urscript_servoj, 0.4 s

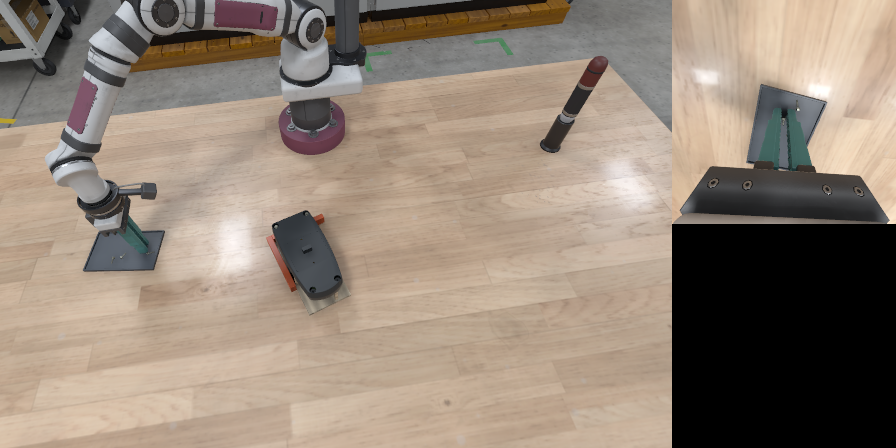R joints 53 58 75 -14 56 19, 296 -398 15, 0 0 -100, 100 4 0, 8. Camera 769 -24 697, -56 5 -83, 14 99 -3
servoj([0.9323, 1.0068, 1.3053, -0.2524, 0.9727, 0.3397])
rq_move(230)

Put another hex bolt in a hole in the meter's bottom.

servoj([0.9322, 1.0028, 1.3053, -0.2539, 0.9775, 0.3295])
rq_move(255)
